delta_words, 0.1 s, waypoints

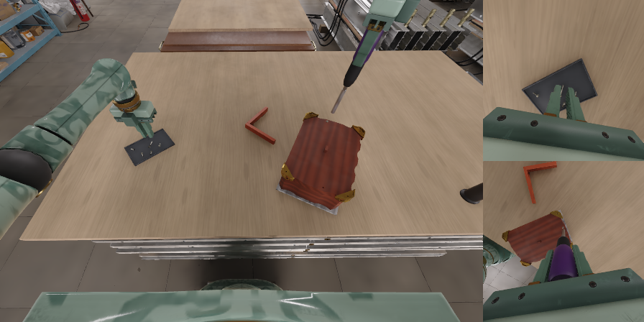R 282 227 448, 1 100 -1, 57 0 82, 34. L -323 482 439, 0 100 0, 100 0 -3, 12. Base. Head 0 56. Camera 529, 0 83 56, 100 0 0

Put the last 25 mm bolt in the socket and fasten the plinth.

R up 1 close 10 L down 2 near 2 cw 1 B500500500 E503498
